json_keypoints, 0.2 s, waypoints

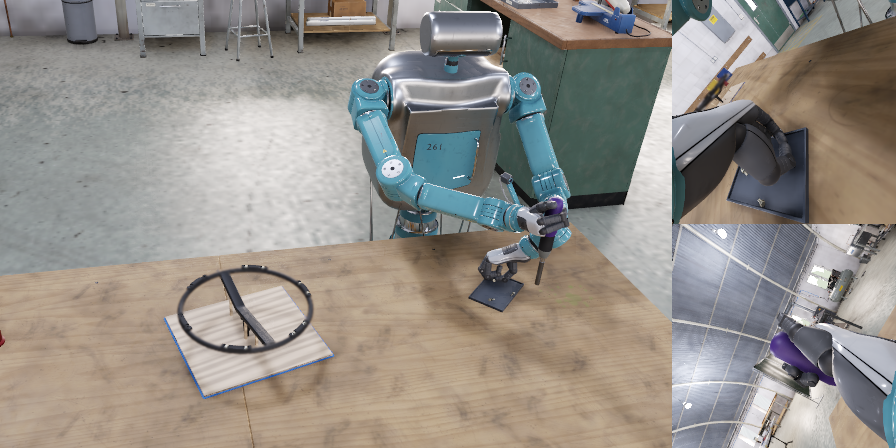R 771 24 378, 46 78 42, 86 -51 3, 0, tips 67 95 78, 21 30 76, 5 28 63. L 497 25 -2, -2 -8 -100, 32 94 -9, 0, tips 18 -41 105, 19 -54 107, 7 -45 63. Base. Camera 1853 -821 1093, -82 24 -52, 25 97 5
{"right": {"points": [716.2, -70.0, 327.8, 762.4, 29.1, 378.1, 779.6, 18.8, 378.7], "thumb": [66.8, 95.1, 78.3], "index": [21.0, 30.2, 76.2], "middle": [5.0, 27.5, 63.1]}, "left": {"points": [500.1, 35.3, 117.8, 500.4, 34.8, -2.6, 494.1, 15.9, -0.9], "thumb": [18.1, -40.7, 105.0], "index": [19.0, -54.0, 106.7], "middle": [6.6, -45.1, 62.5]}, "base": [0.0, 0.0, 0.000]}

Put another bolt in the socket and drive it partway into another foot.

{"right": {"points": [717.0, -69.8, 328.9, 763.3, 29.6, 378.7, 780.5, 19.3, 379.2], "thumb": [64.2, 95.3, 80.1], "index": [21.7, 30.8, 65.7], "middle": [5.7, 32.8, 57.2]}, "left": {"points": [500.0, 35.2, 125.4, 500.3, 35.4, 4.9, 494.0, 16.5, 6.6], "thumb": [18.3, -42.5, 104.6], "index": [19.1, -51.2, 105.4], "middle": [6.6, -45.2, 62.5]}, "base": [0.0, -0.1, 0.000]}
